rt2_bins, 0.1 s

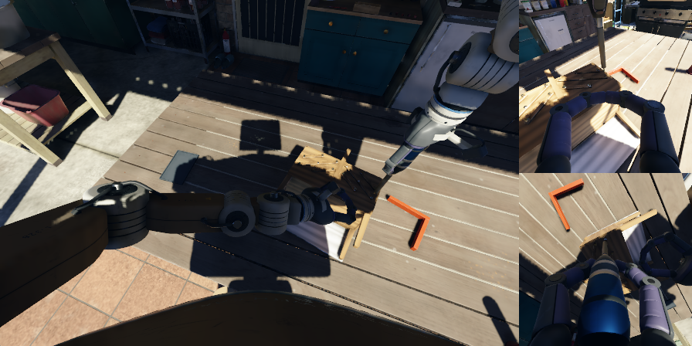R 384 -312 294, 1 0 -100, -50 87 0, 22, tips 0 -21 145, 0 18 146. L 347 -231 198, 32 -87 -37, -94 -34 0, 0, tips 0 5 130, 0 -4 130. Base. Head 0 55. Camera 89 -2 688, 57 0 -82, 0 -100 0

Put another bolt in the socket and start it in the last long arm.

0 129 128 127 128 128 128 240 128 128 128 128 128 128 128 128 127 128 128 128 255 128 128 128 128 128 128 128 128 128 128 128
